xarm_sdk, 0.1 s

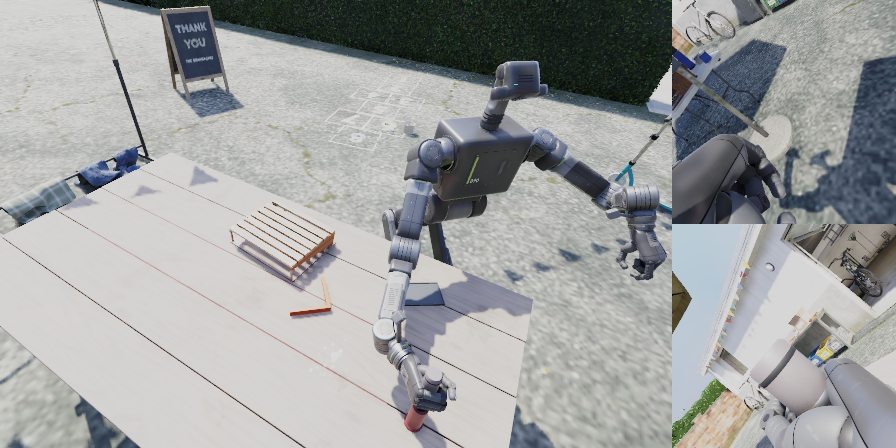R 697 -441 197, 65 75 8, 74 -66 13, 0, tips 35 63 103, 20 36 70, 5 34 70, -9 30 66, -21 29 64. L 513 227 222, 0 0 -100, -100 1 0, 5, tips 17 -33 106, 18 -62 108, 6 -44 74, -10 -40 66, -21 -39 59. Base. Camera 925 -821 948, -72 24 -65, 28 96 5
right.set_servo_cartesian([696.7, -441.5, 197.0, 57.3, -81.0, 171.3])
right.set_gripper_position(0)
right.move_thumb(35.3, 62.8, 103.1)
right.move_index(19.7, 36.1, 69.9)
right.move_middle(5.4, 34.4, 69.6)
right.move_ring(-8.9, 30.3, 66.0)
right.move_little(-21.3, 28.9, 64.4)
left.set_servo_cartesian([512.6, 227.1, 222.2, 180.0, 0.1, -90.7])
left.set_gripper_position(44)
left.move_thumb(17.3, -32.7, 106.5)
left.move_index(18.0, -61.8, 108.1)
left.move_middle(6.2, -43.5, 74.2)
left.move_ring(-10.0, -40.1, 66.1)
left.move_little(-21.2, -39.5, 59.4)
base.move(0.0, 0.0, 0.0)

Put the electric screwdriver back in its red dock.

right.set_servo_cartesian([696.8, -441.2, 191.2, 59.7, -81.3, 168.9])
right.move_thumb(33.9, 65.7, 101.4)
right.move_index(21.7, 46.1, 56.1)
right.move_middle(5.2, 43.6, 57.8)
right.move_ring(-10.8, 43.1, 52.8)
right.move_little(-22.0, 38.9, 47.5)
left.set_servo_cartesian([512.5, 227.3, 222.1, 179.9, 0.0, -90.7])
left.set_gripper_position(41)
left.move_thumb(17.4, -33.1, 106.6)
left.move_index(18.0, -61.5, 108.0)
left.move_middle(6.1, -43.7, 74.4)
left.move_ring(-10.3, -40.3, 65.8)
left.move_little(-21.8, -39.6, 58.9)
